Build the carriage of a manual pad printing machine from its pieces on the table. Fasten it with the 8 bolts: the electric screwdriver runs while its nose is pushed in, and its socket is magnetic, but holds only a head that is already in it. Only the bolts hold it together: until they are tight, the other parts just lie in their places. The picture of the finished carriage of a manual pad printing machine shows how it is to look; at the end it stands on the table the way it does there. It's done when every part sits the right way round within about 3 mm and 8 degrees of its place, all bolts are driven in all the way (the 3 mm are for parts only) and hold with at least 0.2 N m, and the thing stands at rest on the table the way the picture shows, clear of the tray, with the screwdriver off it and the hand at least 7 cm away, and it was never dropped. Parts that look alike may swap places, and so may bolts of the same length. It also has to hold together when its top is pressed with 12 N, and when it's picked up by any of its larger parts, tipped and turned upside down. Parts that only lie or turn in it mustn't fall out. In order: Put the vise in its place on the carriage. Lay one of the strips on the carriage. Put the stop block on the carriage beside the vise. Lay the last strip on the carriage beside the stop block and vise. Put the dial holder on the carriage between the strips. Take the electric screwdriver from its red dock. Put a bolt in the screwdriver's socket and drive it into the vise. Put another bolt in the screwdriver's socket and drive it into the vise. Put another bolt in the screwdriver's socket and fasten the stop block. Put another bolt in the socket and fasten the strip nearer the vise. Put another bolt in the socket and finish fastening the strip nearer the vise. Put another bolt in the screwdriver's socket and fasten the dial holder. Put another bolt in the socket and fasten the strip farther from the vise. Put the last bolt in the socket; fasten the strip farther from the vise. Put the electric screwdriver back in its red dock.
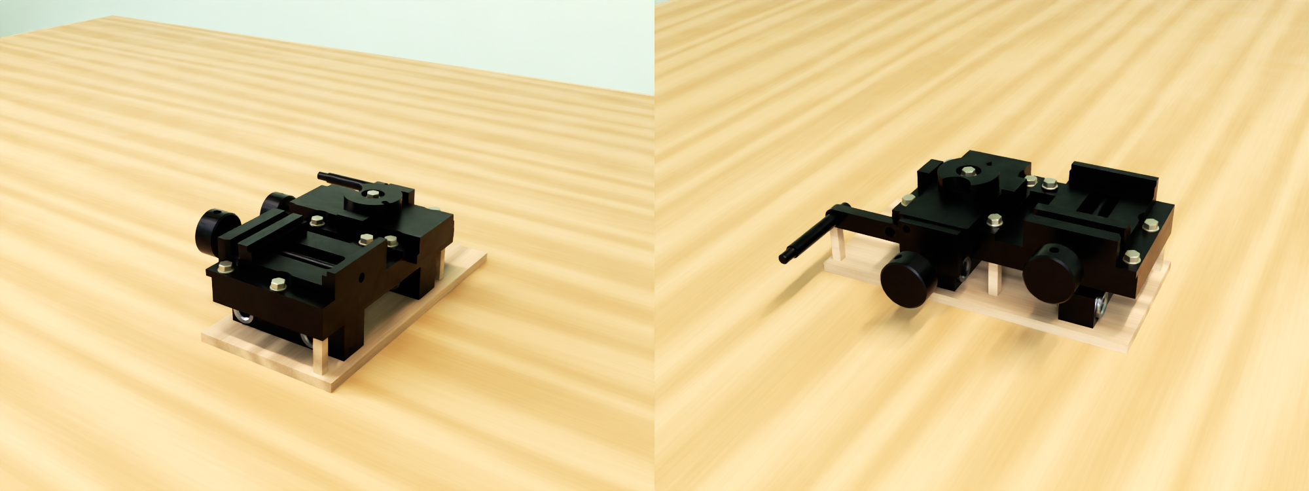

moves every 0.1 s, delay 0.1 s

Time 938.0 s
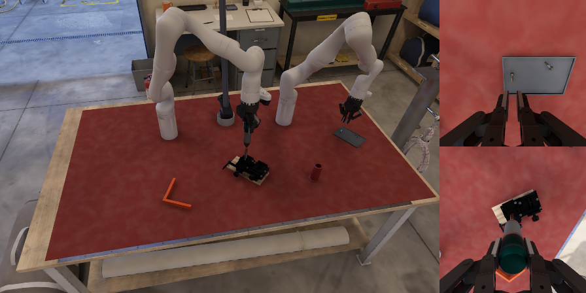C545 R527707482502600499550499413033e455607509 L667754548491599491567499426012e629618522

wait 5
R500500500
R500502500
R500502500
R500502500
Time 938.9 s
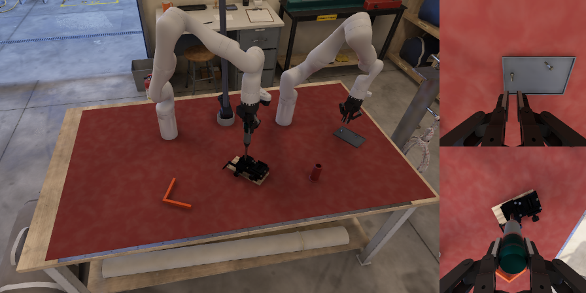C545 R527708482502600499550499413033e456607508 L667754548491599491567499426012e629618522

R500502500
R500503500
hold
hold
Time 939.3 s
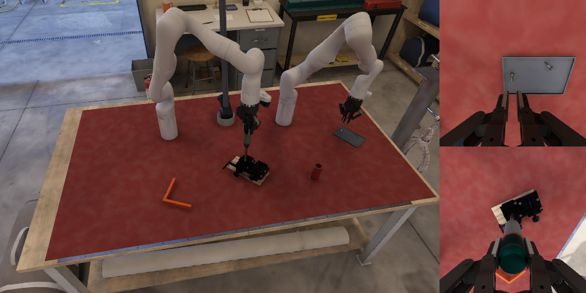C545 R527709482501600499550499413033e456607508 L667754548491599491567499426012e629618522

hold
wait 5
R500500500
R500502500
R500505500
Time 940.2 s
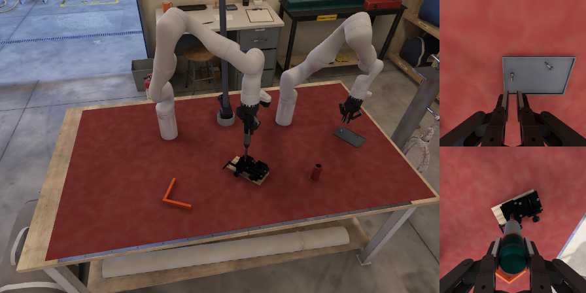C545 R527709482501600499550499413033e456607508 L667754548491599491567499426012e629618522

R500507500
R500507500
R500506500
R500507499
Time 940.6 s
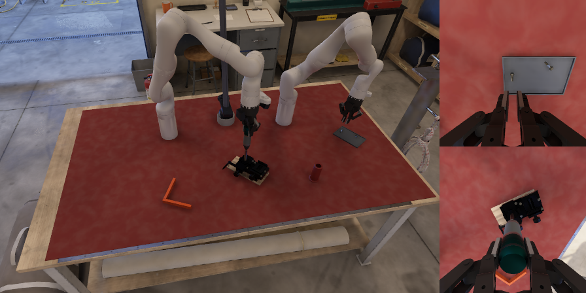C545 R528711482501600499550499413033e457608507 L667754548491599491567499426012e629618522

hold
R500506500
R500506500
R500507500
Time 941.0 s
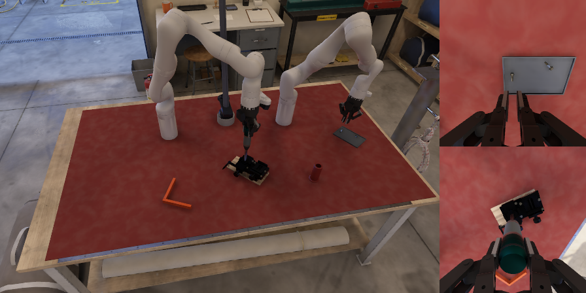C545 R528712482501600500550499413033e457608507 L667754548491599491567499426012e629618522

hold
hold
R499507500
hold
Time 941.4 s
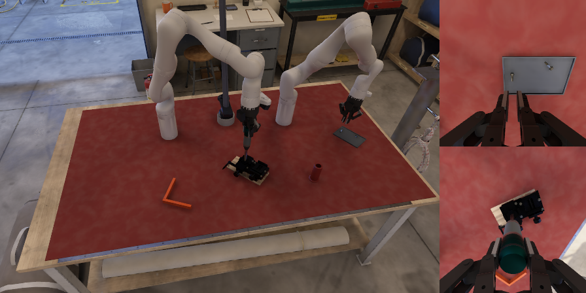C545 R528712482501600499550499413033e457608507 L667754548491599491567499426012e629618522

hold
R500507499
hold
R500507500
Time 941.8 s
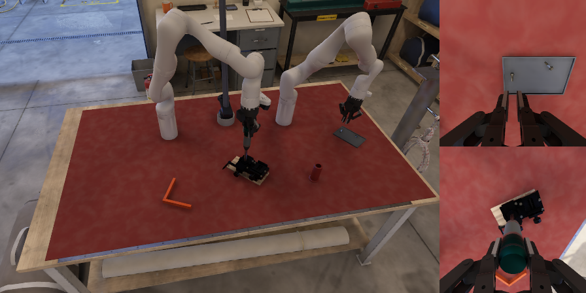C545 R528713481501600500550499413033e457608507 L667754548491599491567499426012e629618522

hold
R500507500
hold
hold
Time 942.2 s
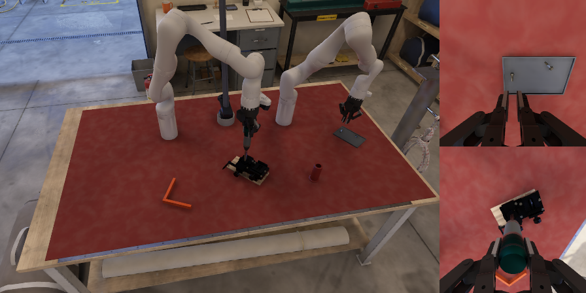C545 R528713482501600500550499413033e457608507 L667754548491599491567499426012e629618522

R499507500
hold
R500507500
R500507500
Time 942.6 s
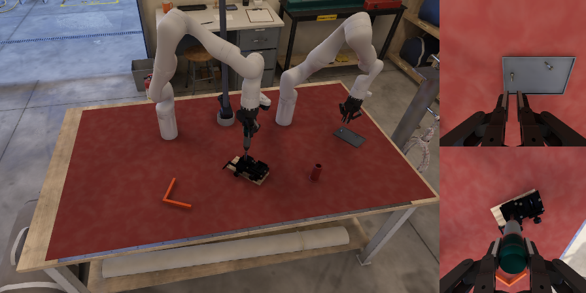C545 R528713482501600499550499413033e457608507 L667754548491599491567499426012e629618522

hold
R499507500
hold
R500507499
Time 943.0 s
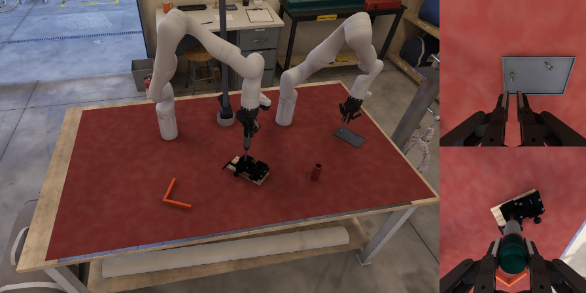C545 R528713482501600499550499413033e457608507 L667754548491599491567499426012e629618522

hold
R500507500
R499507500
hold
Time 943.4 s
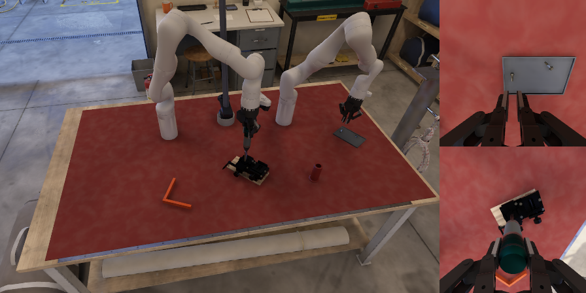C545 R528713482501600500550499413033e457608507 L667754548491599491567499426012e629618522

hold
R500507500
R500507500
hold
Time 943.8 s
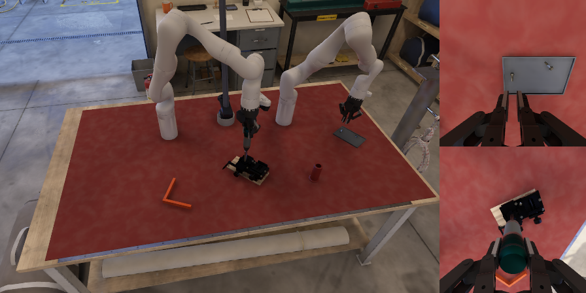C545 R528714482501600499550499413033e457608507 L667754548491599491567499426012e629618522

hold
hold
R500507500
hold
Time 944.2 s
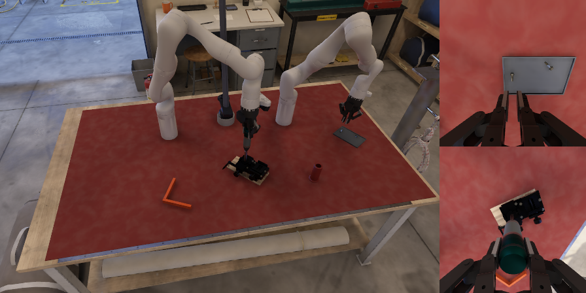C545 R528714481501600500550499413033e457608507 L667754548491599491567499426012e629618522

Re499502495
hold
hold
hold
hold
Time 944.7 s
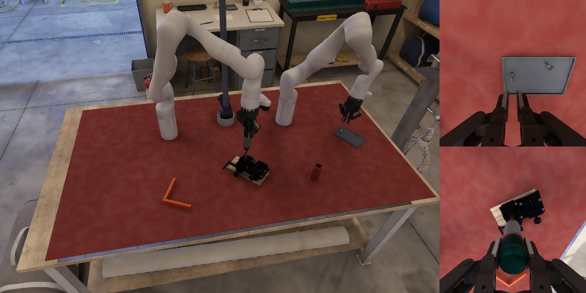C545 R528714481501600499550499413033e457608506 L667754548491599491567499426012e629618522

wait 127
R499506500 L500503499500500500503
R499504500 L498514498500499500503
R499500500 L497525498500499500503
R500496500 L496531498500499500495
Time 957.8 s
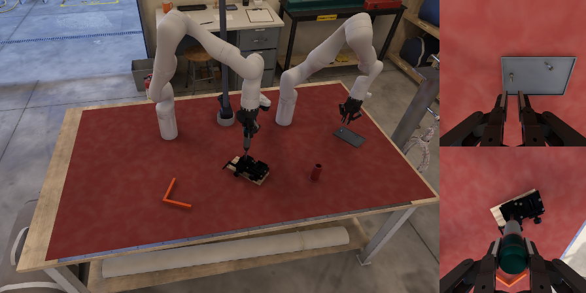C545 R527714481501600499550499413033e456608506 L666758547491599491568500426015e633621521

R500491500 L497529498
R500481500 L497520499
R500472500 L500510500
R500474500 L500505500
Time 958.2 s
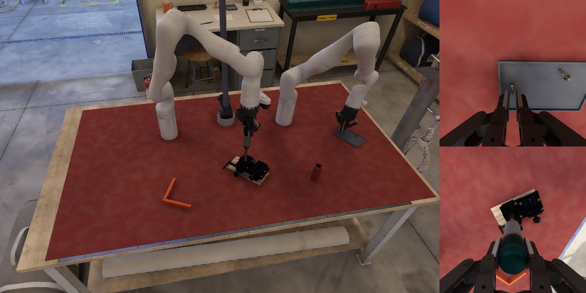C545 R528708481502600499550498413033e455607508 L666768547491599491568500427009e640626519

R500483500 L500504500
R500490500 L500502500
L500502500
L500501500
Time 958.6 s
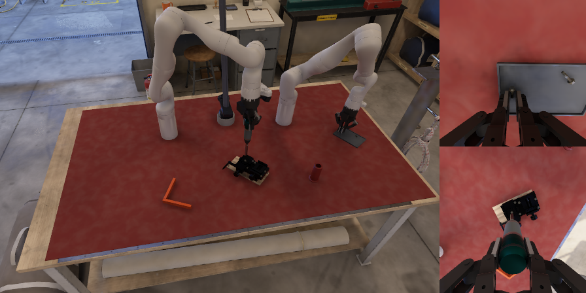C545 R527702482502600499550499413033e454606509 L666769547491599491568499427009e641626519

hold
L500501500500500500495
L500501500500500500495
L500501500500500500495
L500501500500500500492
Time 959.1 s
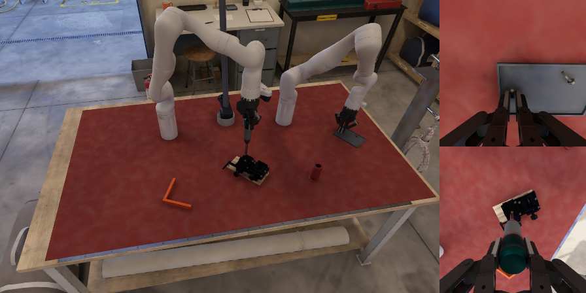C545 R527702482502600499550499413033e454606509 L666769547491599491568499427003e641626519

L500500500
L500494500
L500486499
L500480499
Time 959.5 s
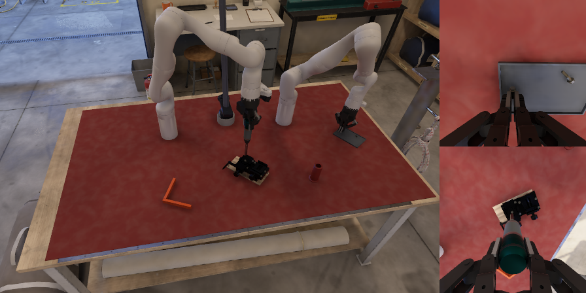C545 R527702482501600499550499413033e454606508 L666767547492599491568499427003e638624520

L499480499e482490499
L499486500
hold
L500499500
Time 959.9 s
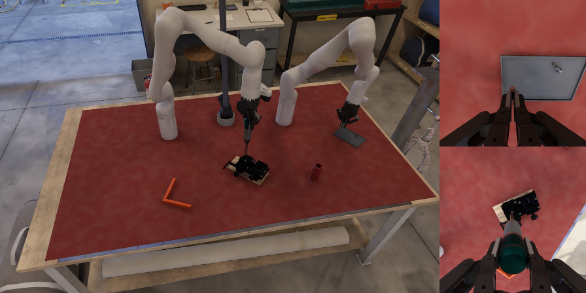C545 R527702482502600499550499413033e454607508 L665761547492599491568499427003e633621520

hold
hold
hold
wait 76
R500499499 L500500500500501500500
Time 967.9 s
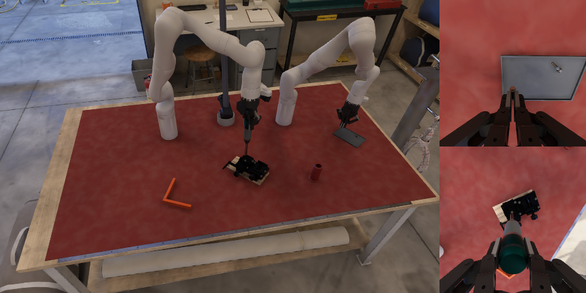C545 R527702482502600499550499413033e454606509 L665761547491599491568499427003e633621520

R498493491 L495494497500505501500
R496487480 L488487492499510502500
R493480467 L477486483498520504500
R490476460 L466490475497529507500
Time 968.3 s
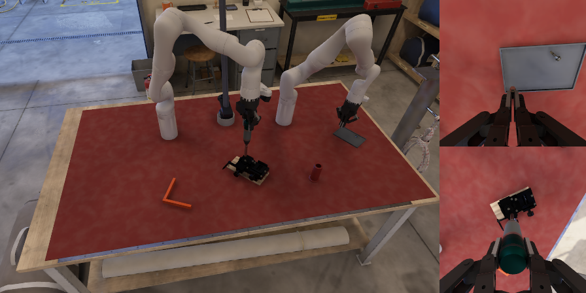C545 R526697474502600499550499413033e454607506 L660757543487599491556500417003e627618521

R489473454 L460493470495534509500
R491473456 L461495470493534509500
R494483469 L460496471491534509500
R496492483 L459495471490534509500
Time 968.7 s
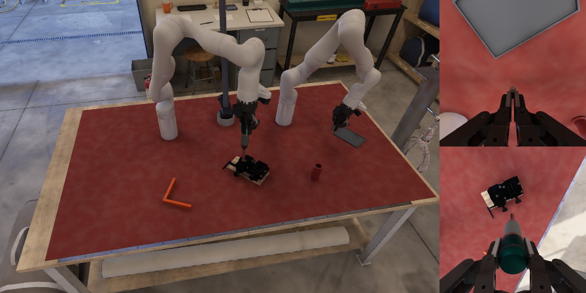C545 R521687457502600500550499413033e454611499 L643754531471595493509495401003e621614522

R499499494 L459494471489533509500
R499499496 L460494472488532509500e494499499
R500499497 L460495471486531509500
R500499497 L460495470484531509500
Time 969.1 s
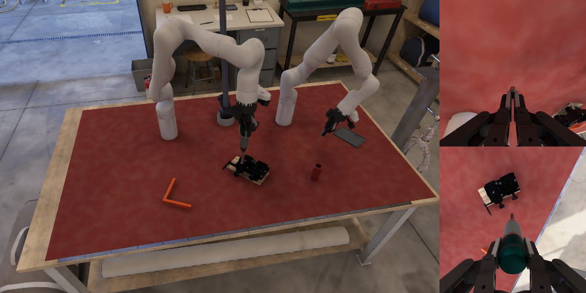C545 R521687455501600499550499413033e455611498 L626752519456590495464477410003e618613522

L460494471483530509500
L460493471482529510500
L460493471481528510500
L461494470480527510500
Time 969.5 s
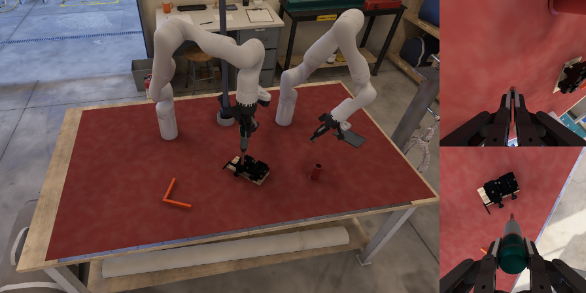C545 R521687454501600499550499413033e455611498 L608749506442581496435451443003e619614522

L460495470480526510500
L461495471479525509500e505509488
L462494472478524509500
L462495472478522510500
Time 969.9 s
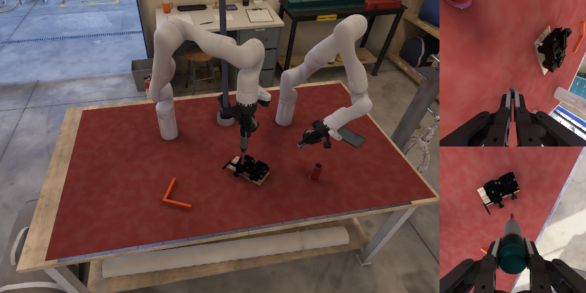C545 R521687454501600499550499413033e455611498 L591747494430572498429431488003e620617517

L463496472477521510500
L463496474477520509500
L464495474476518509500
L464495473476517509500
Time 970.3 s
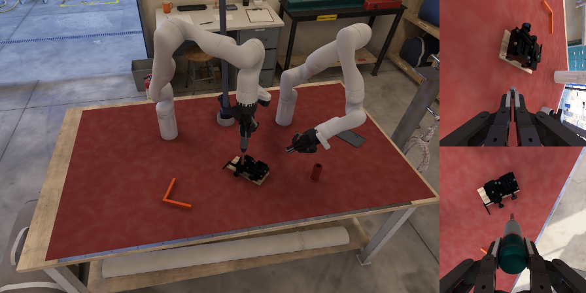C545 R521687454502600499550499413033e455611498 L575744483421561499442425533003e624623512

L466496473476516509500
L467496473476516509500e508519482
L468496473475515509500
L468497473475514509500
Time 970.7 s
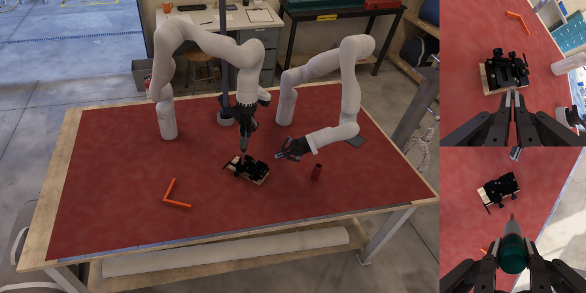C545 R521687454502600499550499413033e455611498 L560742472413550500464438570003e627630505

L468497474475512509500
L468496475475512509500
L468495475474511509500
L469496476474510509500e504526481
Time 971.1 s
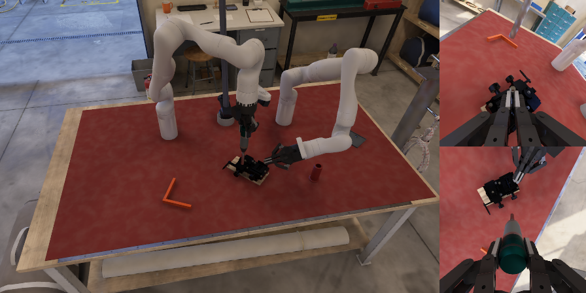C545 R521687454502600499550499413033e455611498 L546740462407538501487465593003e630640497

L467496477474509509500
L464496478476508509500
L465497485483505506500
L469499493492502503500
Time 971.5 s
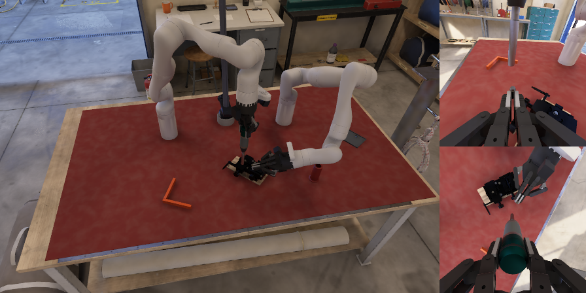C545 R521687454501600499550499413033e455611498 L531738454404527502501497600003e629650489

L475500498
L483501499500499500500
L491500500
hold
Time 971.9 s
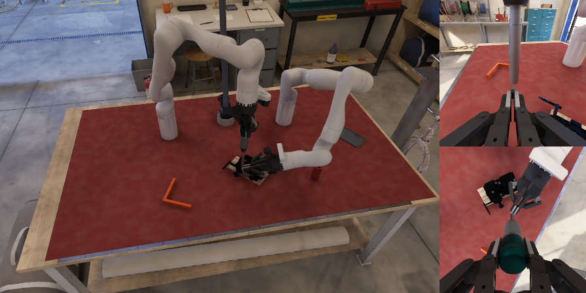C545 R521687454502600499550499413033e455611498 L523738453403526501501499600003e626652487

hold
hold
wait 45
R499502499
R498505499
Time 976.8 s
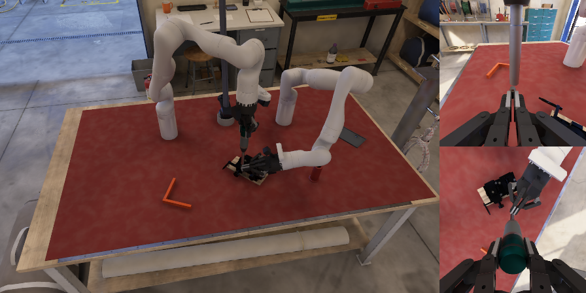C545 R521687454502600499550499413033e455611498 L523738453403526501501499600003e626651487

R498505499
R499502500
R500501500
R500502500
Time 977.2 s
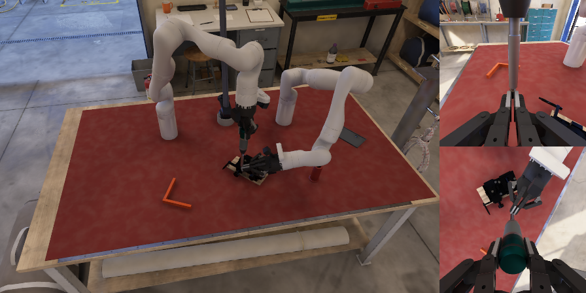C545 R520689454501600499550499413033e454611498 L523738453403526501501499600003e626651487

R500503500
R500503499
R500504500
R500506500
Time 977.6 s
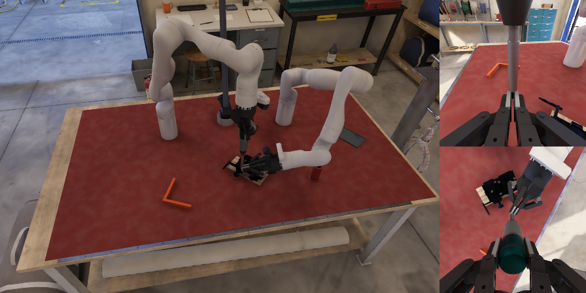C545 R521691454502600499550499413033e454611497 L523738453403526501500499600003e626651487

hold
hold
hold
R500503500
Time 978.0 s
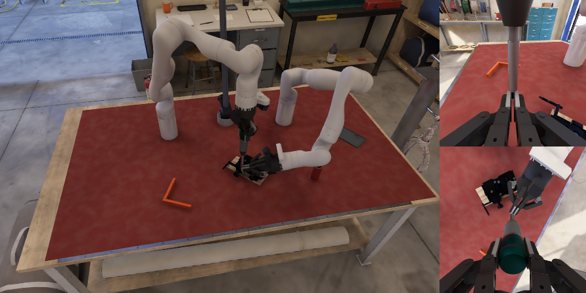C545 R521691454502600499550499413033e454611497 L523739453404527501500499600003e626651487

hold
hold
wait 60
R500504500
R500505500
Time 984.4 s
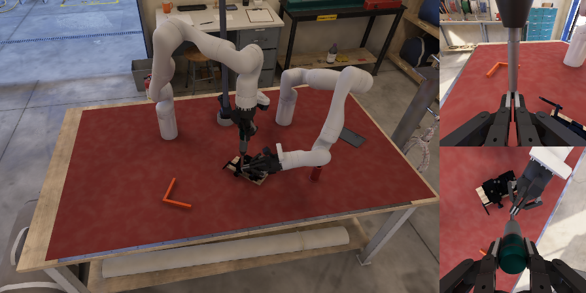C545 R521691454502600499550499413033e454611497 L523739453404527501500499600003e626651487

hold
hold
hold
hold
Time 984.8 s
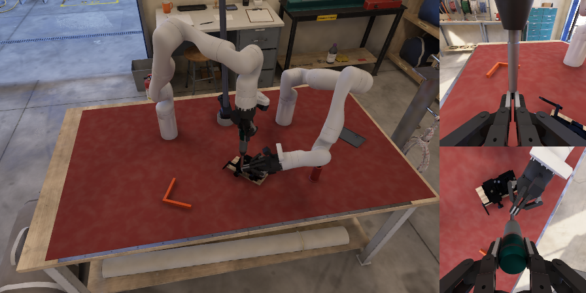C545 R520692454502600499550499413033e454611497 L523739453404527501501499600003e626651487

hold
hold
hold
hold
